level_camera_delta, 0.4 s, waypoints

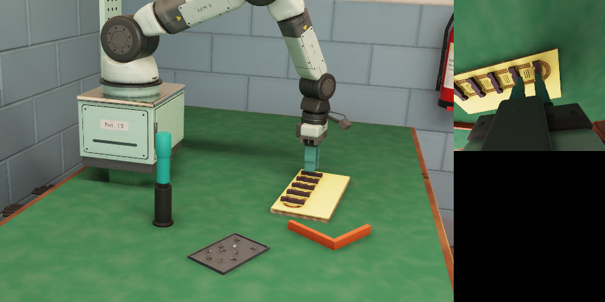R 252 500 1456, 1 100 -1, 42 0 91, 24. Camera 552, 1 31 95, 100 -4 0

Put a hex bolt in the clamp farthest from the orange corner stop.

R476489454498552497511
